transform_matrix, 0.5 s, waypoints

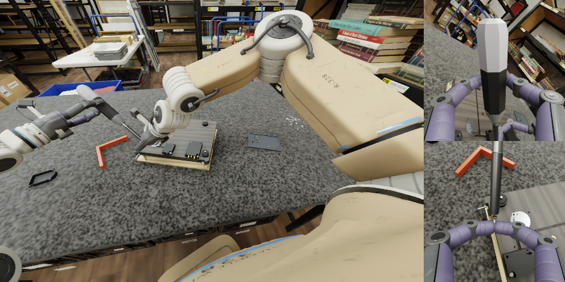R 529 -2 886, 57 39 -72, 59 -81 3, 0, tips 0 -6 130, 0 6 131. L 623 80 1009, 54 -84 -4, -56 -39 73, 25, tips 0 21 145, 0 -21 146. Base. Head -29 46. Camera 106 -39 1256, 61 -34 -72, -49 -87 0
right matrix: 0.573 0.589 0.569 0.529 0.441 -0.807 0.392 -0.002 0.690 0.027 -0.723 0.886; gripper: 0.000; thumb: 0.000 -0.006 0.130; index: 0.000 0.006 0.131
left matrix: 0.634 -0.557 0.537 0.623 0.372 -0.389 -0.843 0.080 0.678 0.734 -0.039 1.009; gripper: 0.025; thumb: 0.000 0.021 0.145; index: 0.000 -0.021 0.146
base: 0.000 0.000 0.000
head: -0.513 0.796

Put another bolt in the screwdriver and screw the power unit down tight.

right matrix: 0.574 0.537 0.619 0.531 0.442 -0.839 0.318 -0.001 0.689 0.091 -0.719 0.887; thumb: 0.000 -0.003 0.128; index: 0.000 0.001 0.128
left matrix: 0.634 -0.557 0.537 0.623 0.372 -0.389 -0.843 0.080 0.678 0.734 -0.039 1.010; gripper: 0.010; thumb: 0.000 -0.009 0.130; index: 0.000 0.023 0.119
